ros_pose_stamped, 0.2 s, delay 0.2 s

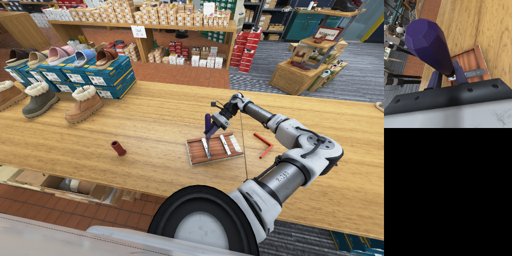R 664 -4 157, -53 58 -62, 85 36 -39, 27. Base. Head 9 50. Camera 246 12 692, 64 10 -77, 16 -99 0
pose: {position: {x: 0.6640, y: -0.0035, z: 0.1569}, orientation: {x: -0.560, y: -0.704, z: -0.070, w: 0.432}}
gripper: {position: 0.0273}
base: {forward: 0.0000, left: 0.0000, turn_left: 0.000}
head: {pan: 0.156, tilt: 0.871}

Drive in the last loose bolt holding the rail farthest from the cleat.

pose: {position: {x: 0.6955, y: 0.0075, z: 0.1701}, orientation: {x: -0.523, y: -0.748, z: -0.184, w: 0.365}}
gripper: {position: 0.0000}
base: {forward: 0.0000, left: -0.0001, turn_left: 0.000}
